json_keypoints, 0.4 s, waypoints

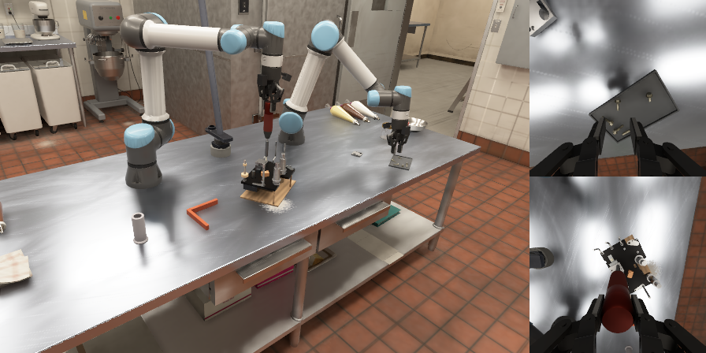R 370 -8 350, -1 -1 -100, 100 1 -1, 37. L 555 662 75, 13 -3 -99, 18 98 -1, 34. Camera 1461 -911 775, -68 56 -46, 62 79 4
{"right": {"points": [371.1, -5.9, 469.9, 342.0, -7.9, 350.1, 398.5, -7.4, 349.7]}, "left": {"points": [538.9, 665.9, 193.9, 559.6, 688.9, 74.8, 549.9, 635.8, 75.1]}}

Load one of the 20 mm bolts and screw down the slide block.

{"right": {"points": [370.3, -5.2, 466.5, 359.3, -7.1, 346.6, 379.7, -6.9, 346.5]}, "left": {"points": [538.9, 665.9, 194.0, 559.6, 689.0, 74.9, 549.9, 635.9, 75.2]}}
